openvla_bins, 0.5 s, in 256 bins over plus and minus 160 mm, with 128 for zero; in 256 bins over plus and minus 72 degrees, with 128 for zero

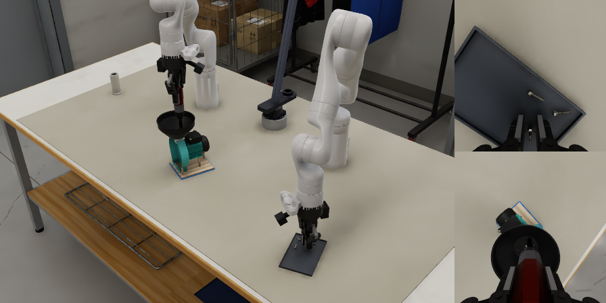R -160 -184 1751, 4 84 54, -27 53 -81, 30. L 230 253 1553, 4 84 54, -24 -52 82, 12. Camera 1095, -4 -84 -54

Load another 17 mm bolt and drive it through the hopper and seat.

128 128 128 128 128 128 57 128 128 128 128 128 128 37
